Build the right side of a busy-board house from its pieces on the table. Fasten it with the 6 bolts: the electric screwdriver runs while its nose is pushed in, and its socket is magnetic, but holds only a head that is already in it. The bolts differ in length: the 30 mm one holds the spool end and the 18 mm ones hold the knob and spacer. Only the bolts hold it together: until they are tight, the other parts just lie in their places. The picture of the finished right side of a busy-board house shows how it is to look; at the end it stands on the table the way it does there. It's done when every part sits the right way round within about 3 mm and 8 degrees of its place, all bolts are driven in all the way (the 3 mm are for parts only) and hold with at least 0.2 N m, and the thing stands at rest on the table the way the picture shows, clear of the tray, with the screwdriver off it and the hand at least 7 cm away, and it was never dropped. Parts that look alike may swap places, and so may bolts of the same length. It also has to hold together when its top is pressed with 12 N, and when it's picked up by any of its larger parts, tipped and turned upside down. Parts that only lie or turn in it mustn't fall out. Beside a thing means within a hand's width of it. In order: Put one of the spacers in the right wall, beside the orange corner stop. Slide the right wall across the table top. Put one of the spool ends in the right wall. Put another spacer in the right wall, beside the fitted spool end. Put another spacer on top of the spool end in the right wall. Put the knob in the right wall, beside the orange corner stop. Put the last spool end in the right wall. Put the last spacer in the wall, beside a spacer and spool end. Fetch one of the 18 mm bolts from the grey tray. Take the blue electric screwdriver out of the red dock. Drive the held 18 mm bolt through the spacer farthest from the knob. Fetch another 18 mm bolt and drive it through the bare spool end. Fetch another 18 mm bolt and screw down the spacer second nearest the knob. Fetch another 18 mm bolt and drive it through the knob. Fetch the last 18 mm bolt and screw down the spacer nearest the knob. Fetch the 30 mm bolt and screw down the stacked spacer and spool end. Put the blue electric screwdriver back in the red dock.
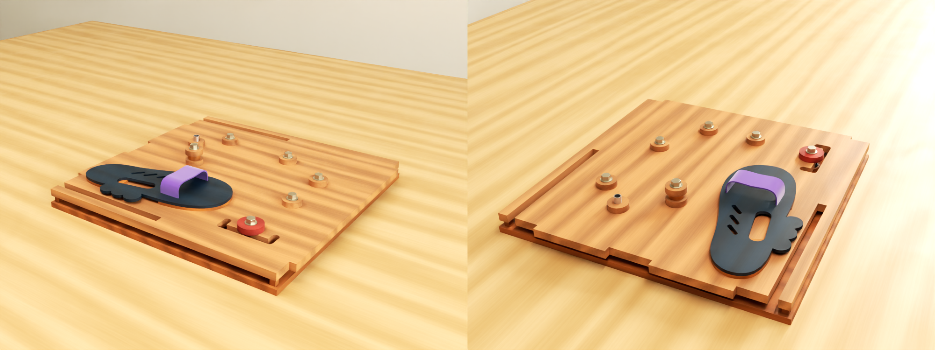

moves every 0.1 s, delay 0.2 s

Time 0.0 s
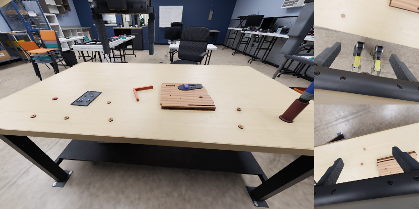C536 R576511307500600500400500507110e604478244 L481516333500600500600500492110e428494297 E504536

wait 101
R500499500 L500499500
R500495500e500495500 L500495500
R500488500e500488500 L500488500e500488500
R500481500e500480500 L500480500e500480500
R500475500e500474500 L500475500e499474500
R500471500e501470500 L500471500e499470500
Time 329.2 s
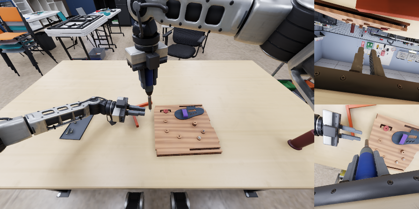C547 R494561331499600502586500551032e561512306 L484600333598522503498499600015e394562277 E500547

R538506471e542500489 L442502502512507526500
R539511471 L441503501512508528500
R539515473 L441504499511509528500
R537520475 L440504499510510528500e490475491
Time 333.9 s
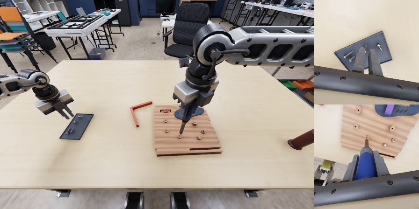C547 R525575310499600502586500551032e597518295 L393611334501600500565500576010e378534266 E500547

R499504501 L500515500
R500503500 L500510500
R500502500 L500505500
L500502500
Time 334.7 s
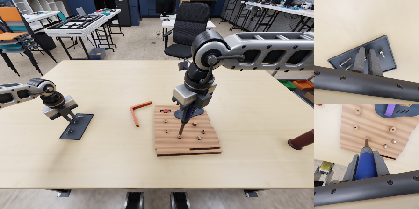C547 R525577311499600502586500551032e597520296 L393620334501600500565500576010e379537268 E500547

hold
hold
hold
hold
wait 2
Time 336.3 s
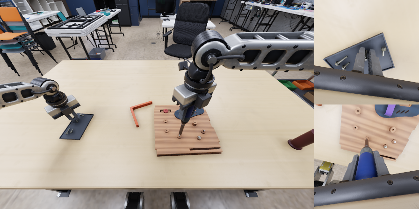C547 R525577311499600502586500551032e597520296 L395620335500600500565500576010e380537270 E500547

L500503500
hold
hold
hold
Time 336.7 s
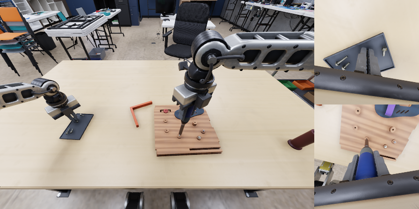C547 R525577311499600502586500551032e597520296 L395620335500600500565500576004e380538270 E500547

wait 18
R500500500
R500501501
hold
R499501500
R499502499
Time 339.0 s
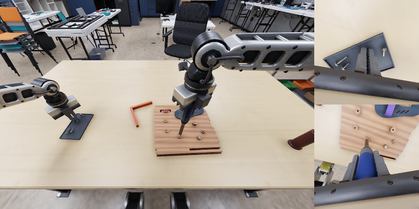C547 R525578311499600502586500551032e597520296 L395620335500600500565500576004e380538270 E500547

R500502500
R500501501
hold
R500500500
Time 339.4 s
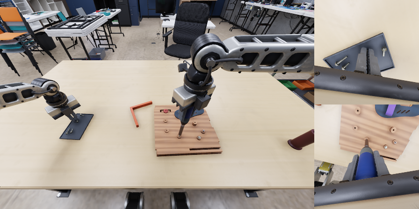C547 R525579311499600502586500551032e596520296 L395620335500600500565500576004e380538270 E500547

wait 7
R500500499
R500502499
R500503500
R500504500
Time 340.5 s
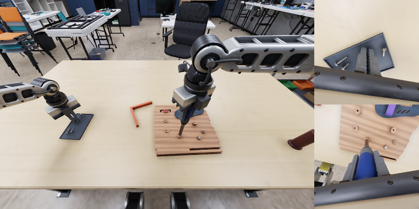C547 R525579311499600502586500551032e597521296 L395620335500600500565500576004e380538270 E500547

R500504500
R500503500
hold
hold
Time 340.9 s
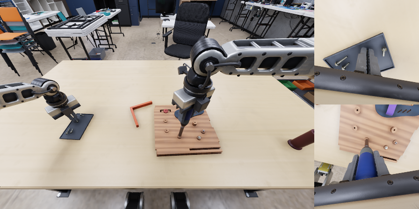C547 R525581310499600502586500551032e597522296 L395620335500600500565500576004e380538270 E500547

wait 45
R499502500 L501495500
R499504500 L504485500500500499500
R500505500 L517478503497499495500
R500506500 L532479505493499491500
R500506501 L541484507490499487500
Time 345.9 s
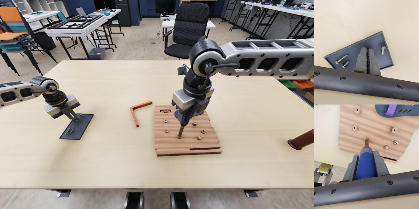C547 R525581310499600502586500551032e596522296 L396617335501600500565499576004e380537269 E500547

L542489506489499485500
R500505500 L542492505489499485500
L543494506489499485500
R499505500 L544494505489499485500
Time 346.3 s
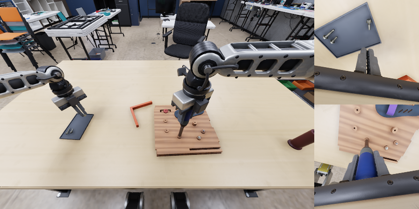C547 R525582311499600501586500551032e596522296 L411610337518598488564498577004e385537277 E500547

R499505500 L543494503489498485500
L543493503489498485500e522508519
L543493502488499485500
L543493502488499485500
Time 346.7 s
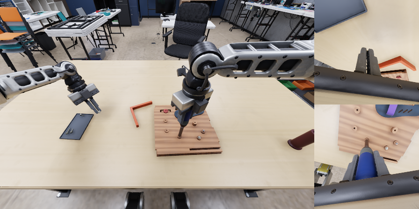C547 R525582311499600502586500551032e596522297 L430607339539588473562497579004e393541286 E500547

R501504500 L543495501489499485500
L543496501489499485500
L544496500488499485500
L544496498488499485500
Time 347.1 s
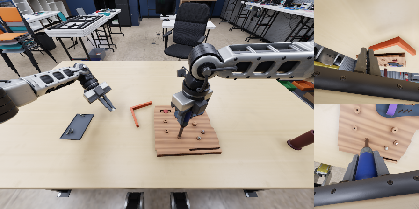C547 R525583310499600502586500551032e596523297 L448605340558571460560497580004e404547293 E500547

R500504500 L543497497489499486500
R500505500 L542497497488499486500
L542496497488499485500
L542495494489499486500
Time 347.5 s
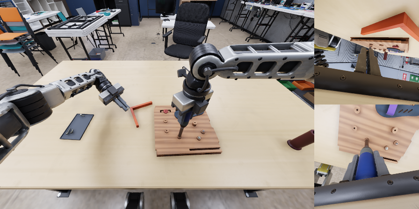C547 R525583310499600502586500551032e597523296 L467603339571549450558498581004e418554299 E500547

L541495490490500487500
L534497489492500491500
R500505500 L525499489495500495500
L513500493
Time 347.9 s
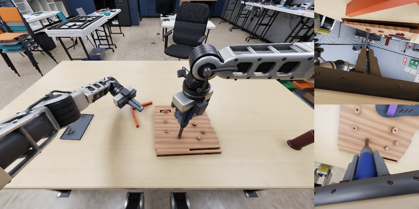C547 R525583311499600502586500551032e597523296 L484601337580525445557499582004e434560301 E500547

L505500498500499499500
hold
R499504500
hold
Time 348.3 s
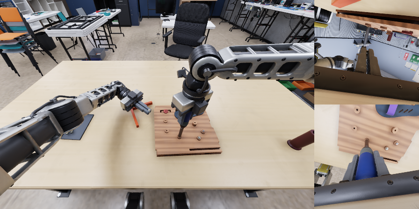C547 R525584311499600502586500551032e597523296 L492601333581519444557500582004e433563299 E500547

hold
R500504500
hold
hold
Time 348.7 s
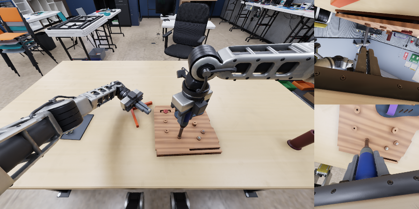C547 R525584310499600502586500551032e596523297 L492601333581519444557500582004e433563299 E500547

hold
hold
hold
hold
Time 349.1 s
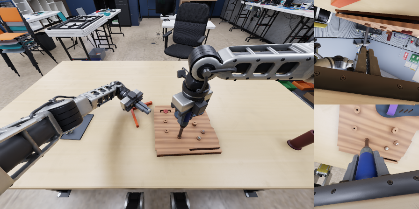C547 R525584311499600502586500551032e596523297 L492601333581519444557500582004e433563299 E500547

hold
R500504500
R500505501
hold
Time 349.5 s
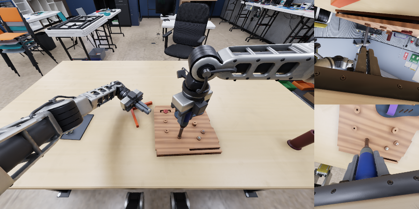C547 R525584310499600502586500551032e596523297 L492601333581519444557500582004e433563299 E500547

hold
hold
hold
hold
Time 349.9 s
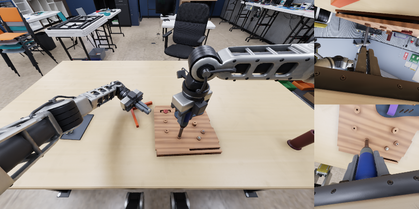C547 R525584311499600501586500551032e596524297 L492601334581519444557500582004e433563299 E500547

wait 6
R500494501
R500479502
R493468507
R482462512
R471468518
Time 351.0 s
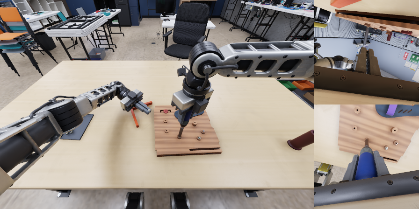C547 R525581311499600501586500551032e596522296 L492601333581519444557500582004e433563299 E500547

R464475523e462484515
R461479524
R461480523
R461483523
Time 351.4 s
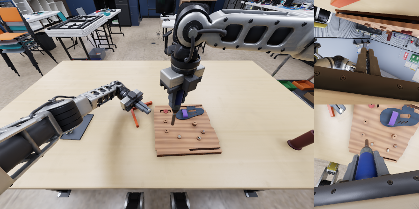C547 R514567318499600501586500551032e585515301 L492600333581519444557500582004e432563299 E500547

R462487524
R469492521
R480498515
R490502508
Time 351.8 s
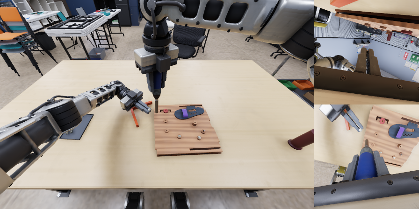C547 R498560328499600501586500551032e567511305 L492600333581519444557500582004e432563299 E500547

R496502503
hold
hold
hold
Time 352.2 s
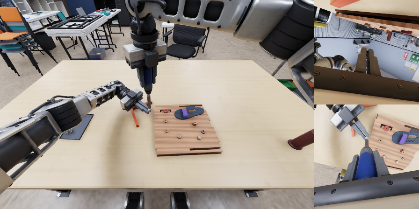C547 R492560332499600502586500551032e560511306 L492600333581519444557500582004e432563299 E500547

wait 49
R500500500
R500503503
R499507505
R499507503
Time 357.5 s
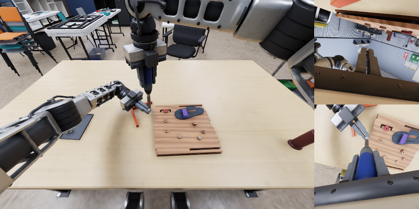C547 R492560332499600502586500551032e560511306 L492600333581519444557500582004e432563299 E500547

R500505501
hold
hold
R500500500
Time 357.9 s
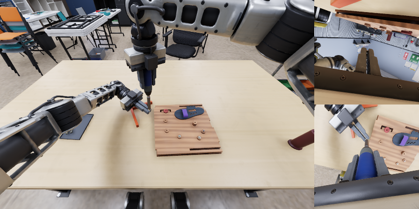C547 R492563333499600502586500551032e559513307 L492600333581519444557500582004e432563299 E500547

hold
R500499500
hold
hold
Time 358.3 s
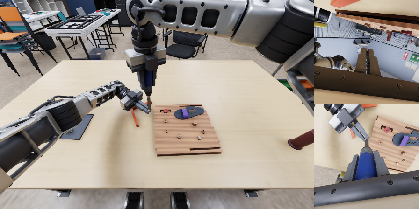C547 R492563334499600502586500551032e559513307 L492600333581519444557500582004e432563299 E500547

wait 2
R500500500
R499501500
R499503499
R499504499
R500505500
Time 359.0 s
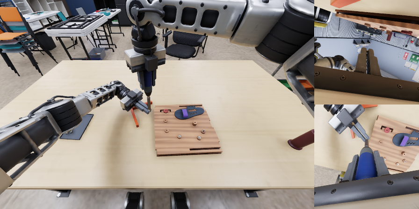C547 R491564334499600502586500551032e559513307 L492600333581519444557500582004e432563299 E500547

R500506500
hold
hold
hold
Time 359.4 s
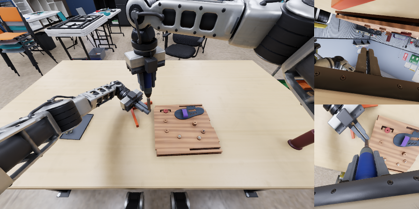C547 R491565333499600502586500551032e559514307 L491601333581519444557500582004e432563299 E500547

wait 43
R501503500
R501504499
hold
hold
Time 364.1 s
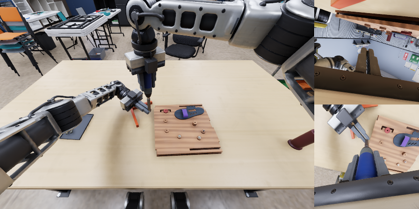C547 R491565334499600502586500551032e559514307 L492600333581519444557500582004e432563299 E500547

hold
hold
hold
hold
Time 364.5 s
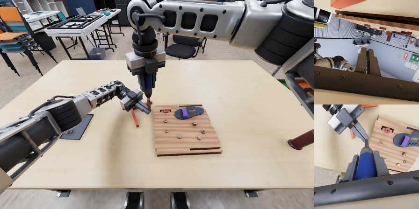C547 R491565333499600502586500551032e560514307 L492600333581519444557500582004e432563299 E500547

hold
hold
hold
hold
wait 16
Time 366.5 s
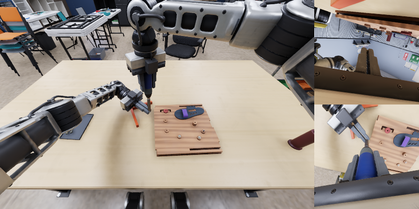C547 R491566333499600502586500551032e560514307 L492600333581519444557500582003e432563299 E500547

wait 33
R500501500 L500499500500500500515
R500499500 L500499500500500500512
R500498500
L499501499
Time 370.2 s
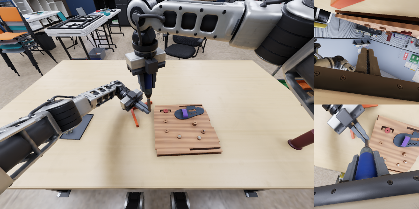C547 R491566333499600502586500551032e560514307 L492600333581519444557500582010e432563299 E500547

hold
hold
R501495499 L497500502
R504488497 L488499508499500501500
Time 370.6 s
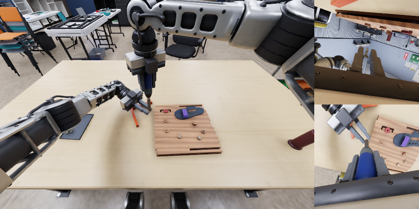C547 R491565333499600502586500551032e559514307 L491600333581519444557500582015e432563299 E500547

R510486491 L480497513497499504500
R521494483 L478496513493497511500e524486509
R531504477 L478497510488496517500
R535516473 L478499509485494521500e494489504
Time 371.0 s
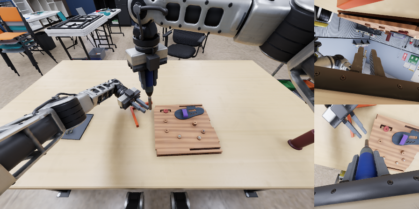C547 R493562332499600502586500551032e562512306 L487599336581520445556503583015e437561301 E500547

R535526471 L479501508484492524500
R526527477 L479502507483490525500
R515522486 L479501506483489525500
R507514494 L479501505483488525500e478491497
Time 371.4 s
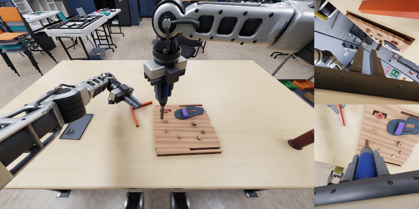C547 R507568321499600502586500551032e578515303 L477599341578532446543535583015e435555303 E500547

L478501504484487524500
L477501503485485524500
L477502502485484524500
L477501501486484523500
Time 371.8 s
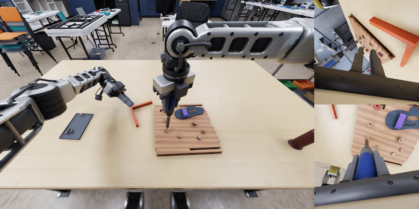C547 R512574317499600502586500551032e583518302 L469599343573547450511565575015e424551302 E500547

L477501501486483522500
L477501502487482522500
L478502501487481522500
L478503501488480522500
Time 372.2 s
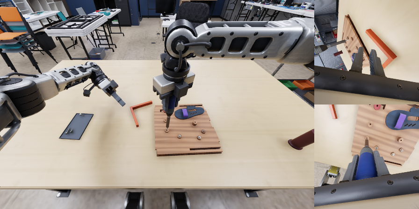C547 R512574317499600502586500551032e583518302 L459599343566560455470576557015e414546299 E500547

L478504501489479521500
L478503500490478520500
L477502499490477520500
L477501499490477520500
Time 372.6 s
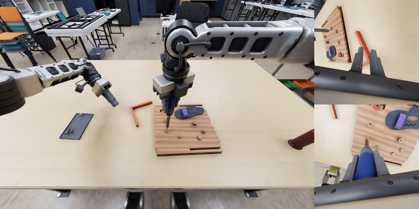C547 R512574317499600502586500551032e583518303 L449601344557572461433568529015e407540297 E500547

L478501499491476519500
L478502499493475518500
L477502499494475518500
L477502500494474517500
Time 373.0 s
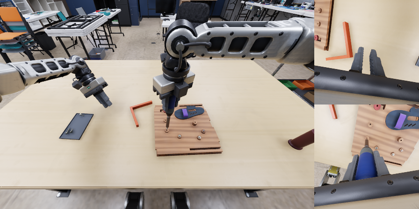C547 R512574317499600502586500551032e583518302 L440602343546582468412547494015e401535293 E500547

L478502501495473516500
L477503501496473516500e492486493
L477503501496473516500
L477503500497472515500
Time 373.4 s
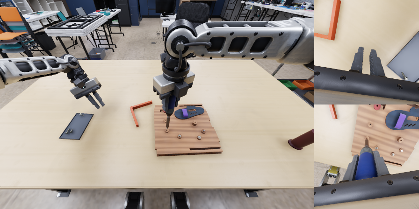C547 R512574317499600502586500551032e583518302 L430603343535590476413522456015e396530289 E500547

L477504499499471514500
L477502498500471513500
L477503498500471513500
L477503498501471512500e490498489
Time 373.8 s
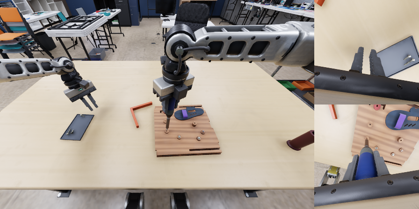C547 R512576317499600502586500551032e583519303 L420606343523596484436503423015e392527286 E500547

L477503498503471511500
L476505498504471510500e489503487
L476506498504472509500
L478509498503479507500
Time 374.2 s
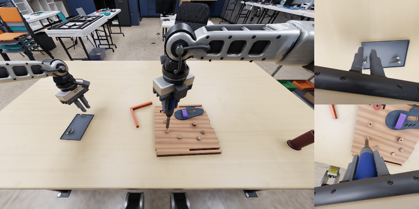C547 R512576317499600501586500551032e583518303 L410607342510599493474496404015e388525281 E500547

L483509499502488504500
L489508499501494502500
hold
hold
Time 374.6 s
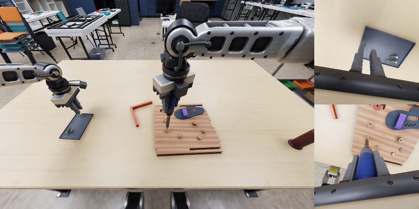C547 R512574317499600502586500551032e583518303 L401609342501600500505500400015e385524278 E500547

hold
hold
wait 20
R500500500 L500501499500501500494
R500501500 L501503499500504500500
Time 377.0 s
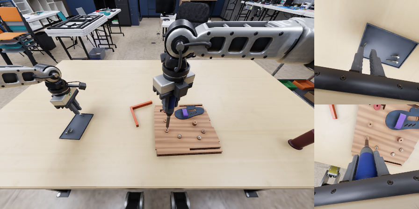C547 R512574317499600502586500551032e583518302 L400610342500600500507500400015e385525278 E500547

R500503499e500498500 L501505499500509500500
R500503500 L501505500500513500500
R500503500 L501505501500516500500
R500503500 L502505502500518500500
